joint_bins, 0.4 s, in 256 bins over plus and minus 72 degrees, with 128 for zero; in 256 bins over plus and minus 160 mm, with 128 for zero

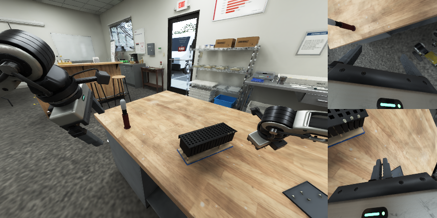R joints 104 47 -111 102 -120 79 35, 548 -287 154, 48 -34 -81, 29 -81 51, 6. L joints 96 77 -59 135 -84 102 -2, 347 281 290, 42 0 -91, -78 -51 -36, 108. Torso joints 340. Base. Camera 129 22 483, 87 22 -45, 24 -97 0

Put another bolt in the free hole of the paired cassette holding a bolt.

117 97 134 117 109 148 193 2 128 128 128 128 128 128 128 250 128 128 128 128
